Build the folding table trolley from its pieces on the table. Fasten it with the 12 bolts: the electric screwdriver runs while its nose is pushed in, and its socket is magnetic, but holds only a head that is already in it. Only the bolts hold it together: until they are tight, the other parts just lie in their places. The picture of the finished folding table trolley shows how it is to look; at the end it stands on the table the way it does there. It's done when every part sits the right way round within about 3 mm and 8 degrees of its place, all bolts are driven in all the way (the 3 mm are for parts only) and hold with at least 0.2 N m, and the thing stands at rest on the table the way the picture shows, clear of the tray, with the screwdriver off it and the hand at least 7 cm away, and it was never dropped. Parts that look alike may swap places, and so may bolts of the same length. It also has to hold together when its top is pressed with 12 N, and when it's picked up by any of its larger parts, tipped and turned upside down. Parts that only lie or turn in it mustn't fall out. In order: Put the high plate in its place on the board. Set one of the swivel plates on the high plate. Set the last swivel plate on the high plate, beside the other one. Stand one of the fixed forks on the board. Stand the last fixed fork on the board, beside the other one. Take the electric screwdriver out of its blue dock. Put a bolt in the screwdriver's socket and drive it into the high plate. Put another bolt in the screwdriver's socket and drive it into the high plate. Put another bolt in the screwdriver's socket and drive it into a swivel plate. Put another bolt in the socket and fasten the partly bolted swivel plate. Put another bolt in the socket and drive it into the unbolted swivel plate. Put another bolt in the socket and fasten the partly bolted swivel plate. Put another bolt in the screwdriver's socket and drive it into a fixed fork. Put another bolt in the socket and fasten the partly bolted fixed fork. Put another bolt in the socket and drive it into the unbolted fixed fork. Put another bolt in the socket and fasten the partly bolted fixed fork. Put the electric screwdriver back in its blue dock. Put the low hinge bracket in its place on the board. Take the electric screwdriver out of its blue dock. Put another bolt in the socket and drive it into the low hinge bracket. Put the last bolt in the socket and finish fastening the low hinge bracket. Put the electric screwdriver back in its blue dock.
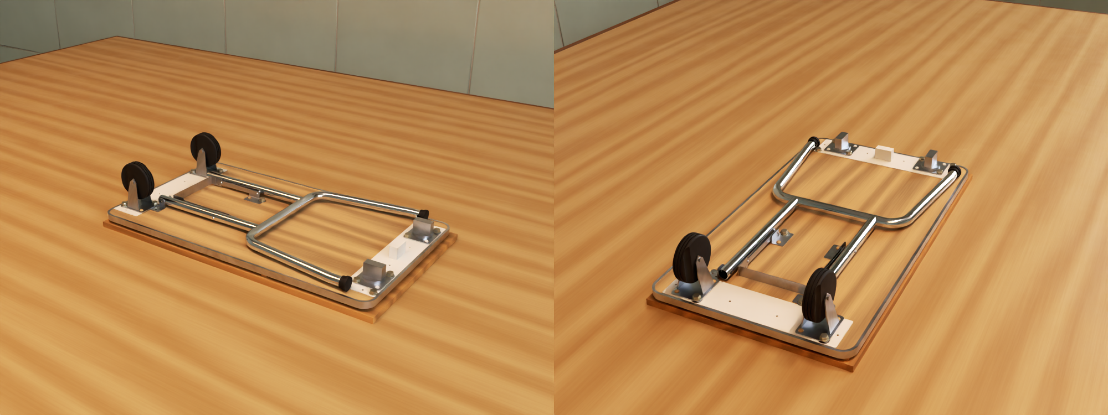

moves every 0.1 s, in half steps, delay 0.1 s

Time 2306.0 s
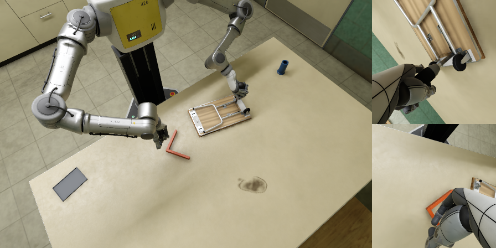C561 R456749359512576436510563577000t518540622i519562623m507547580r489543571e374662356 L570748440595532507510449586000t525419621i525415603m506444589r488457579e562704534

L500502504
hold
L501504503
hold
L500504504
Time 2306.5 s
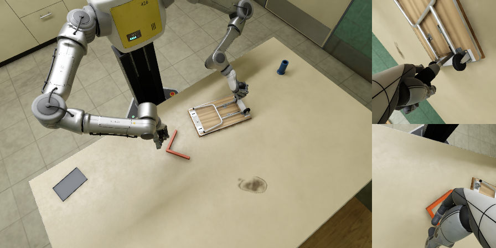C561 R456749359512576436510563577000t518540622i519562623m507547580r489543571e374662356 L570748440595532507510449586000t525419621i525415603m506445588r488457579e562704534

L500506504
hold
hold
L501504503
hold
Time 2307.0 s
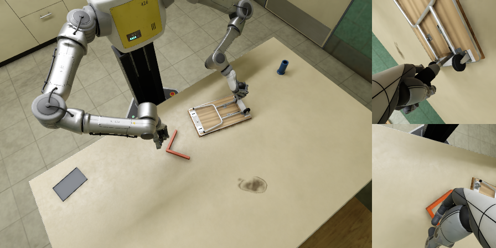C561 R456749359512576436510563577000t518540622i519562623m507547580r489543571e374662356 L570749440595532507511449586000t525419621i525415603m506445588r488457579e562704534

hold
hold
L501506503
hold
hold
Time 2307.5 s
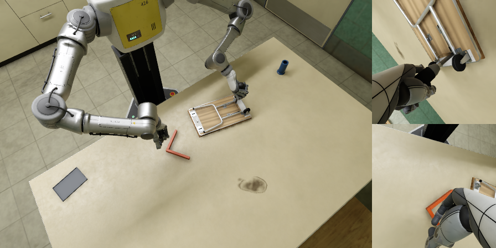C561 R456749359512576436510563577000t518540622i519562623m507547580r489543571e374662356 L570749440595532507511449586000t525419621i525415603m506445588r488457579e562704534

hold
hold
L500502504501500498500
L500500504
L501498503500500500500
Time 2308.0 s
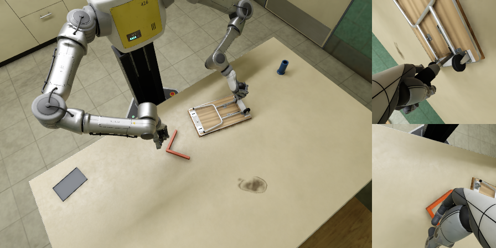C561 R456749359512576436510563577000t518540622i519562623m507547580r489543571e374662356 L570749440594532507511449586000t525419621i525415603m506445588r488457579e562704534

L499498502r500499495
hold
hold
L499502502
L501506503502500497500
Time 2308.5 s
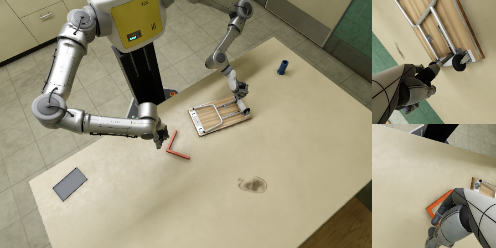C561 R456749359512576436510563577000t518540622i519562623m507547580r489543571e374662356 L570749440594533507511450586000t525419621i525415603m506445588r488458579e562704534

L501508503
L501508503500500496500
Lr500499495
L501506503m500501497
hold
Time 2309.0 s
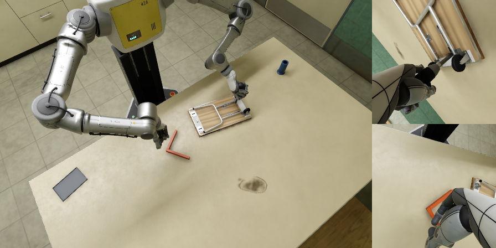C561 R456749359512576436510563577000t518540622i519562623m507547580r489543571e374662356 L570749440595532507511449586000t525419621i525415603m506445588r488458579e562705534

hold
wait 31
L501500503501500498500
L501496503
L500496504500498500500
L498498503
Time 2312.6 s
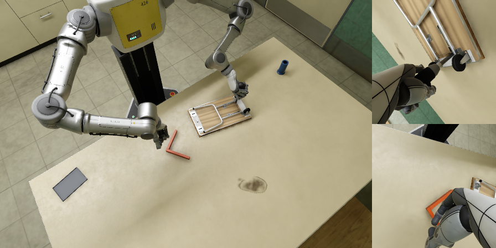C561 R456749359512576436510563577000t518540622i519562623m507547580r489543571e374662356 L570749440594533506512449586000t525419621i525416603m506445588r488458579e562704534

hold
hold
L499504502
L499506502502500497500
L501508503
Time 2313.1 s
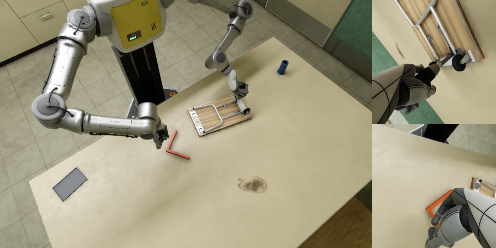C561 R456749359512576436510563577000t518540622i519562623m507547580r489543571e374662356 L570749440594533507511450586000t525419621i525416603m506445588r488458579e562704534

L501508503500500496500
Lr500499495
Lm500501496
hold
hold
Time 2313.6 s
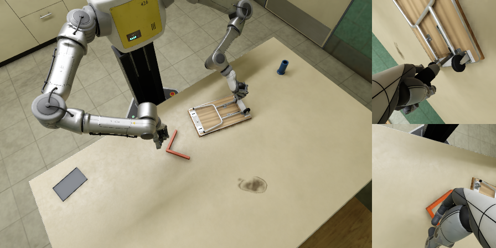C561 R456749359512576436510563577000t518540622i519562623m507547580r489543571e374662356 L570749440595532507511450586000t525419621i525416603m506445588r488458579e562705534

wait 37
L501502503501500498500
L501496503502500501500
L503494499504500505500
L511498490510498511500
L521504482516498520500i500506498
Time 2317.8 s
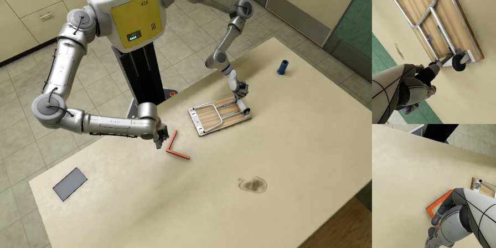C561 R456749359512576436510563577000t518540622i519562623m507547580r489543571e374662356 L571749440594534507513449585000t525419621i525416603m506445588r488458579e563703534

L526508478520500525500
L527512479522500526500
L526514481522500528500
L525514483522500528500
L521514485520500525500
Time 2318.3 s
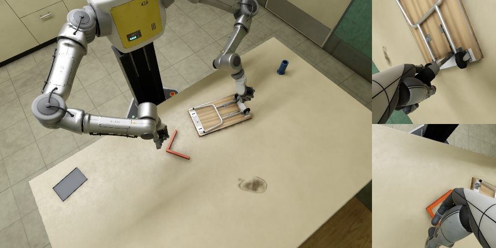C561 R456749359512576436510563577000t518540622i519562623m507547580r489543571e374662356 L578753434582554517527437573000t525419621i525416603m506445588r488458579e568695524

L516510486514500519500
L506502494508500510500
L498492499
L500484500
L501482498
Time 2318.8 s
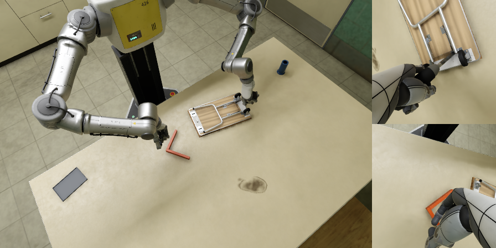C561 R456749359512576436510563577000t518540622i519562623m507547580r489543571e374662356 L580755432576561523534433566000t525419621i525416602m506445588r488458579e569693520

Le504490493
hold
L499496502
hold
hold
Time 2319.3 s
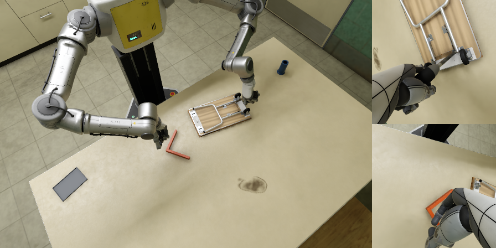C561 R456749359512576436510563577000t518540622i519562623m507547580r489543571e374662356 L581753432576561523534433567000t525419621i525416602m506445588r488458579e570691520

hold
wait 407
L501486498
L507468493499502502500
L511448486496508500500
L510432480489518495500
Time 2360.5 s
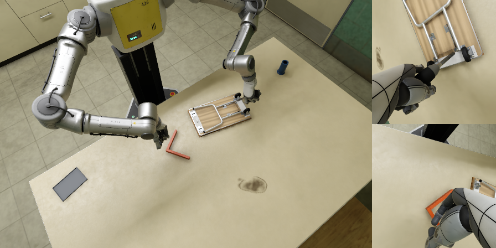C561 R456749359512576436510563577000t518540622i519562623m507547580r489543571e374662356 L582749430576561521535434567000t525419621i525416602m506445588r488458579e570690520

L507422474481530493500
L508418469475540491500
L508418465474546488500
L509418460473548487500
L506420457471548489500
